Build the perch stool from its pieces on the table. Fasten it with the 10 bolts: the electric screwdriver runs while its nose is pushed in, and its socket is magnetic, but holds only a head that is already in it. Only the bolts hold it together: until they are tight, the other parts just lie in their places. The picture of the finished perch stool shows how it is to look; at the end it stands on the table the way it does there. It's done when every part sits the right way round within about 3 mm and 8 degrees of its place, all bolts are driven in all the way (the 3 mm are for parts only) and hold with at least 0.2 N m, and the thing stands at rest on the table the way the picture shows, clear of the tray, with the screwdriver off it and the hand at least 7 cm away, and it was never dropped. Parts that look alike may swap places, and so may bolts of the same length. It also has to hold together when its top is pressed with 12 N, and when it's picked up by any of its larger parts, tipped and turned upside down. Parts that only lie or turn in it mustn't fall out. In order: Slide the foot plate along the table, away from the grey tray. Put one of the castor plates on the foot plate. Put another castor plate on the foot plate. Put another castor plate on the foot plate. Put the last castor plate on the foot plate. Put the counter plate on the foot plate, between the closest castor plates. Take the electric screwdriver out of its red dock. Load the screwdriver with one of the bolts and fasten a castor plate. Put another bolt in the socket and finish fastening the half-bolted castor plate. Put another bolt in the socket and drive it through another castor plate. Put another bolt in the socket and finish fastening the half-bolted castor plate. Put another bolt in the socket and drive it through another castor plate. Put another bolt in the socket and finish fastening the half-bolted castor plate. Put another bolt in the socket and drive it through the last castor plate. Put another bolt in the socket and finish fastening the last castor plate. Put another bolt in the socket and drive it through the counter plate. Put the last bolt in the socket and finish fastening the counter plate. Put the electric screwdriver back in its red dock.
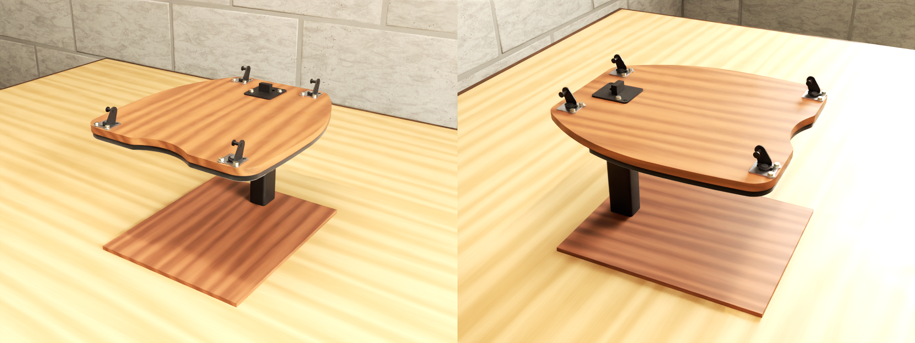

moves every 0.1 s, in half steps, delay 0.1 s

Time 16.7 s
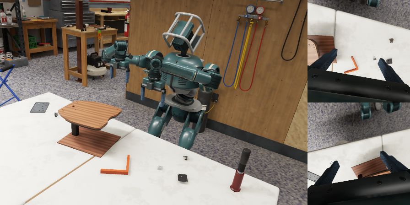C525 R457633612500600500585500448110e428611673 L511634541500600500585500448110e584596543

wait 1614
L497502501502496501460
L491508500503484506460
L484516500507470513460
L478522499513454518500
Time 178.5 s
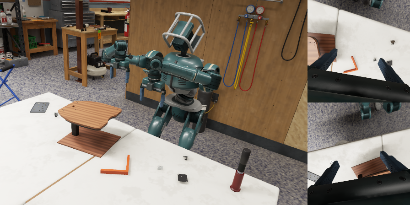C525 R457633612500600500585500448110e428611673 L509635541497600501589503454110e584596543

L472526501520440522500
L469528503527432526460
L469528503531428526460
L470524501537426525460
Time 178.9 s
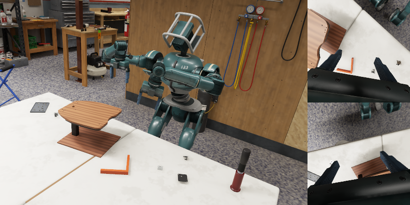C525 R457633612500600500585500448110e428611673 L503641542477597511597523499082e588602540

L471520502541428521466
L471518502547430519500
L473518503550432516500
L474518502554434514500e531536494
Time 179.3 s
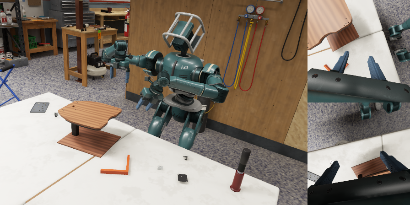C525 R457633612500600500585500448110e428611673 L497645542455586522579528555046e594611538

L474518502558438514500
L474518502561442513500
L477520501565446511500
L477516501567450507500
